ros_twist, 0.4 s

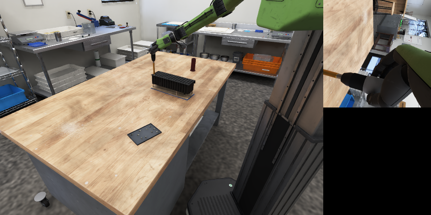R 387 -700 287, 63 -59 -50, 68 74 -2, 27, tips 16 24 124, 24 67 126, 6 66 125, -10 43 56. Base. Camera 487 495 606, -11 -84 -54, -99 13 0

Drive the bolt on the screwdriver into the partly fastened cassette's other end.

twist: {linear: {x: -0.003, y: 0.001, z: -0.011}, angular: {x: 0.00, y: 0.00, z: -0.04}}
gripper: {position: 0.013}
thumb: {thumb_x: 0.000, thumb_y: 0.000, thumb_z: 0.000}
index: {index_x: 0.000, index_y: 0.000, index_z: 0.000}
middle: {middle_x: 0.000, middle_y: 0.000, middle_z: 0.000}
ring: {ring_x: 0.000, ring_y: 0.000, ring_z: 0.000}
cmd_vel: {linear: {x: 0.000, y: 0.000}, angular: {z: 0.000}}
